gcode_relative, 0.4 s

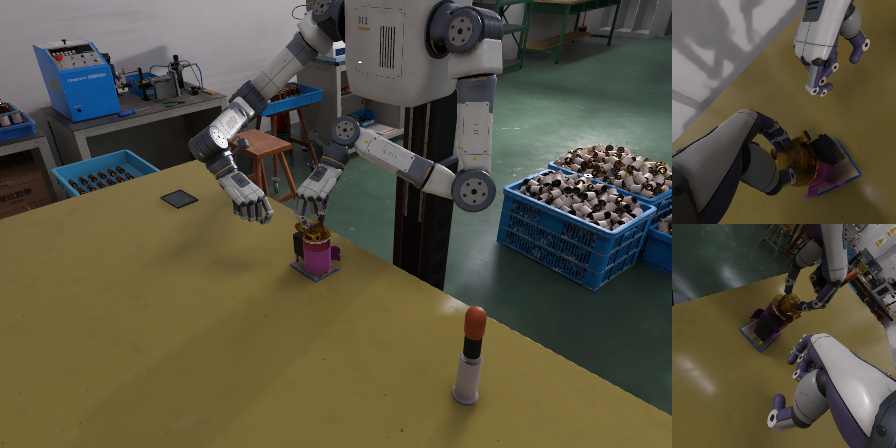R 481 -92 117, 1 0 -100, -26 97 0, 30, tips 16 16 107, 16 78 107, 7 44 74, -10 40 66, -22 39 59. L 396 50 146, 1 4 -100, -100 -3 -1, 26, tips 14 -25 123, 23 -67 124, 6 -67 124, -10 -42 59, -22 -41 53. Base. Camera 1020 824 712, -58 -64 -50, -73 68 -2

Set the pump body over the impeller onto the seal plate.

T1 G91 G1 X0.0 Y0.0 Z0.0 A0.0 B0.0 C0.0 S29.3
T2 G91 G1 X0.0 Y0.0 Z0.0 A0.0 B0.0 C0.0 S48.9
T2 M100 (thumb) -0.3 5.7 0.2
T2 M100 (index) 0.8 -5.6 0.3
T2 M100 (middle) -0.1 -6.3 0.1
T2 M100 (ring) 0.2 2.1 4.4
T2 M100 (little) 0.2 1.9 3.9
